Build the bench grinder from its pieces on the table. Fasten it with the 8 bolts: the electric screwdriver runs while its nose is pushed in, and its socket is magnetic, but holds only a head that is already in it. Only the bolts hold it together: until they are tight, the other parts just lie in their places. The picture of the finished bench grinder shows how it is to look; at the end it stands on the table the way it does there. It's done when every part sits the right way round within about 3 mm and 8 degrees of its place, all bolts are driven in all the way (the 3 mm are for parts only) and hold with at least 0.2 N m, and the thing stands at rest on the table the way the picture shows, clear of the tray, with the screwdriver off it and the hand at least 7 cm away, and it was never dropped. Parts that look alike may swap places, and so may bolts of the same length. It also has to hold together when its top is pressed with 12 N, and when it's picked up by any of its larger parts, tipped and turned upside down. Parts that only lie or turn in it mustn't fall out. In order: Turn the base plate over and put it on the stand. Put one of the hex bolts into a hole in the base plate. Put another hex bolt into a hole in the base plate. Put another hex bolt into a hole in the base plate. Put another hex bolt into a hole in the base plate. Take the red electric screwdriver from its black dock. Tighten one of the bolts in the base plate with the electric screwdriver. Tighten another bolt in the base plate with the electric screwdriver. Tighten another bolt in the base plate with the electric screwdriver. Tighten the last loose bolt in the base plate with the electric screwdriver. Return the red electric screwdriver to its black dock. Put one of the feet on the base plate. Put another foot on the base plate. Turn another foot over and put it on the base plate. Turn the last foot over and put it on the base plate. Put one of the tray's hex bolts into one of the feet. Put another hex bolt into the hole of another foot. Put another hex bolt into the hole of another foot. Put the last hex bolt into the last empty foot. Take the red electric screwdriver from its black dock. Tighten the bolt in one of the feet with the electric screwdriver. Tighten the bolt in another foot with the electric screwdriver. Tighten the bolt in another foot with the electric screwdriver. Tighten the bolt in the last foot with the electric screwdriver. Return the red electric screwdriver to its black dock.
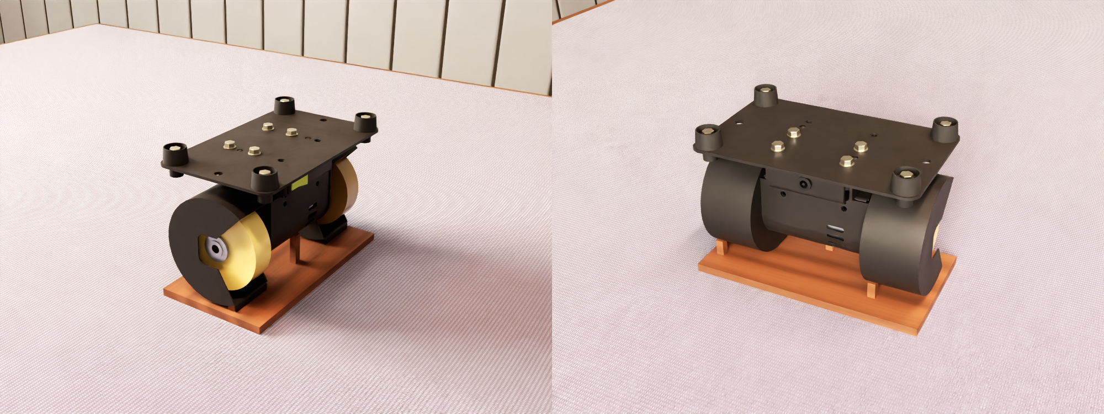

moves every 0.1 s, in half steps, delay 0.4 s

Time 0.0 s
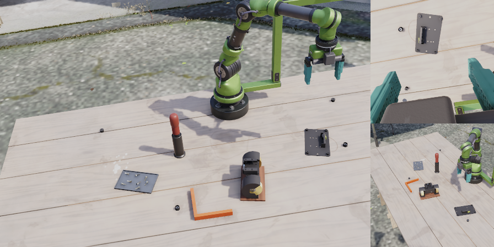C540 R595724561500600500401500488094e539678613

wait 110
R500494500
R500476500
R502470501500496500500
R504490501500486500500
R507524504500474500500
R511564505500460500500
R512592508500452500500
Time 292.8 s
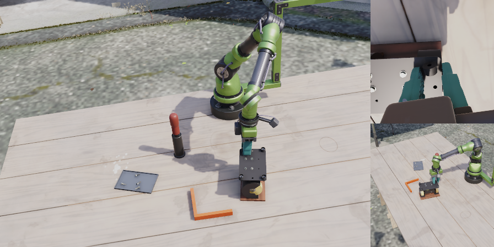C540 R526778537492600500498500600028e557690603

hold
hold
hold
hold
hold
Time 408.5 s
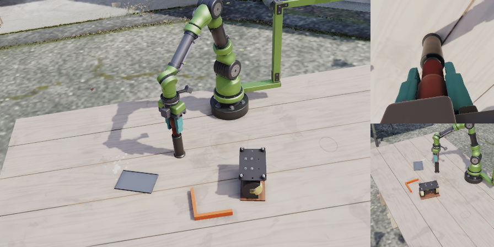C540 R462771566500600500423500563035e504675619

R500428500
R499426502
R498430499
R498434499
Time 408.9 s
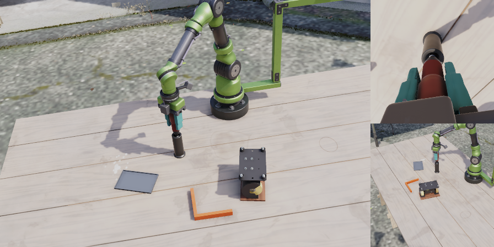C540 R462765566500600500422500563035e506674620

R510450509
R526466525
R534480512
R535486481
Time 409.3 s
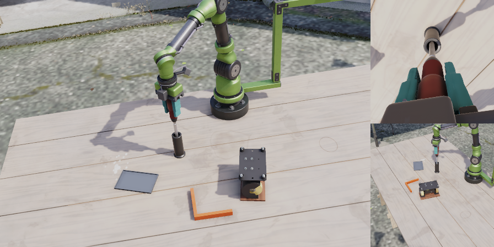C540 R462749566500600500422501563035e510673624

R539488449501498498500
R542488425
R547490414499496498500
R551490415
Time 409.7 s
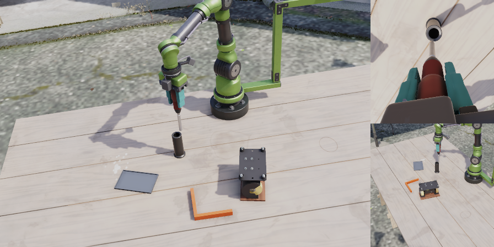C540 R468742568500600500422500563035e514672629

R554488418500496500500
R558488421
R562492421498498499500
R564494421498496499500
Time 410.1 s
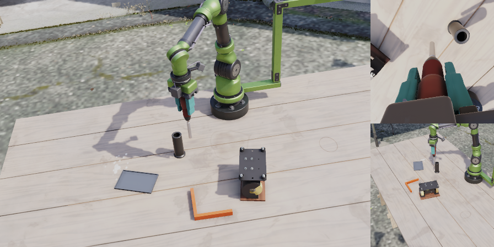C540 R477740551502600500421501561035e511673622

R565494424500496500500
R568494427500496500500
R571494432
R572494434498496501500
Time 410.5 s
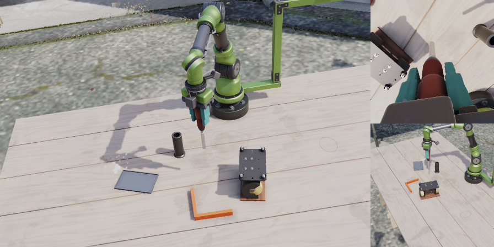C540 R490738533502600500420501560035e507676611

R566498443
R556502454499496502500
R538508464
R519514472
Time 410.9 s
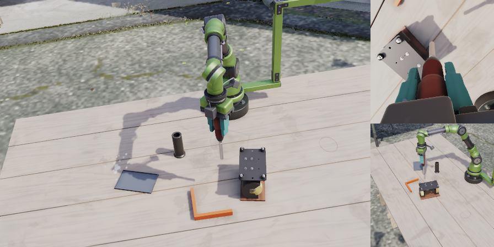C540 R505737517501600501418501558035e508682597

R507512485
R500504494
hold
hold
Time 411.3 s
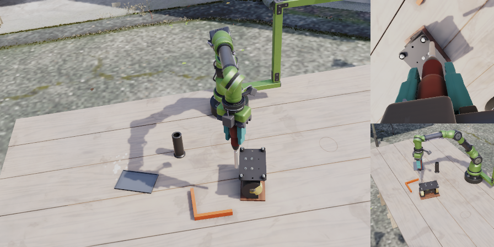C540 R516738508500600500417500555035e512689585

hold
hold
hold
hold
hold
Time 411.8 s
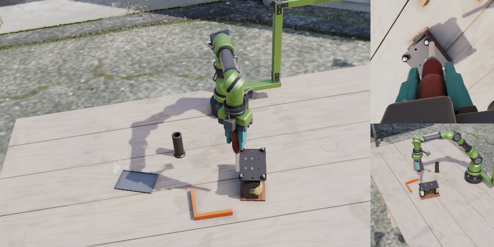C540 R516740506500600500417500555035e512691583

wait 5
R507502496
R517506491
R518508489
R511510493
R502510499
R499510502
R498510499
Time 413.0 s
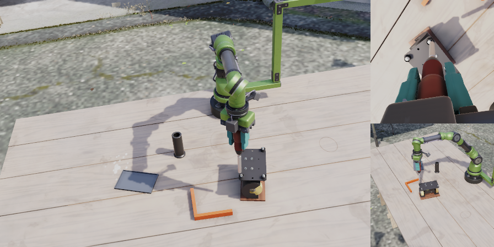C540 R518741505500600500417500556035e513691582

R500510500
R501510502
R501508504
R501508504
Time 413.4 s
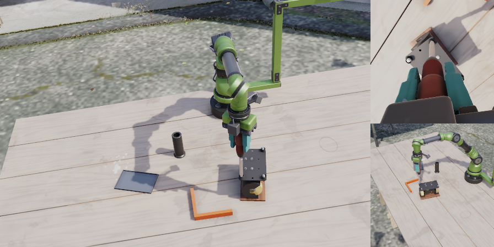C540 R519743504500600500417500556035e513692582

R503508505
R503508505
R503510505
hold
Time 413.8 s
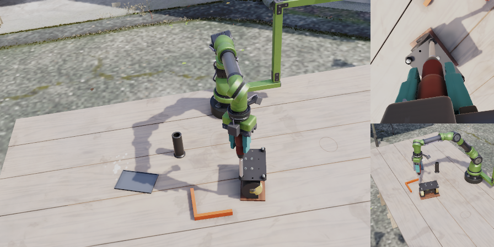C540 R519744505500600499417501556035e513691583

hold
R501510504
R501512502
hold
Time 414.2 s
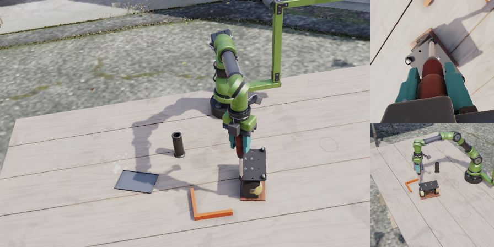C540 R519744505500600498417501556035e513690583

R502510501
R500510500
hold
R499510502
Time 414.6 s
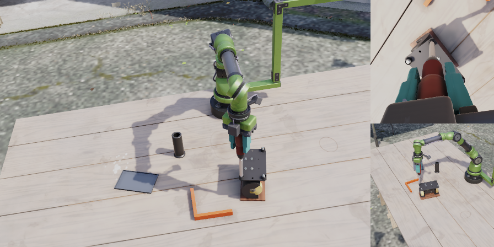C540 R519745505500600498417501555035e513690583

hold
R499510502
hold
R499510502
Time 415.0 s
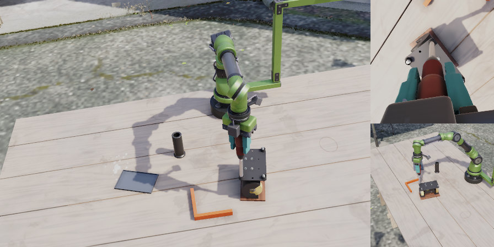C540 R519745505500600499417500556035e513691583

R500510500
hold
R500510500
R500510500
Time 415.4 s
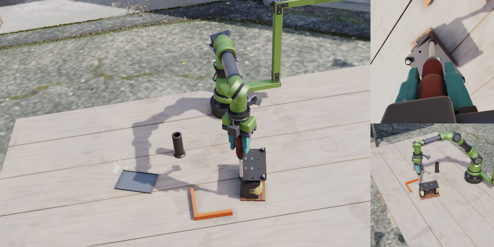C540 R519745505500600499417501556035e512691583

R502510501
hold
R502510501
R501510502
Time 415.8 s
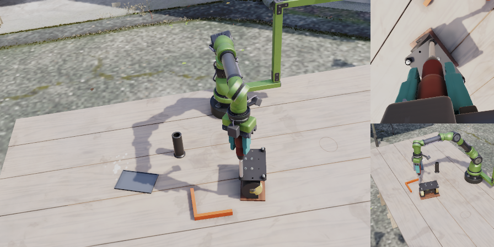C540 R519745505500600499417501556035e512691582

hold
R501510504
hold
hold
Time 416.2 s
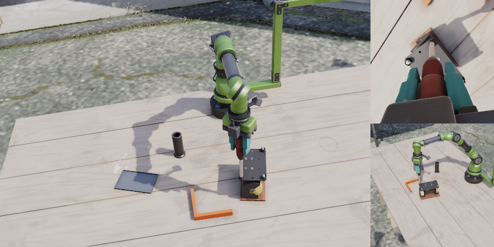C540 R519746505500600500417500556035e513691582

R500510500
hold
hold
hold
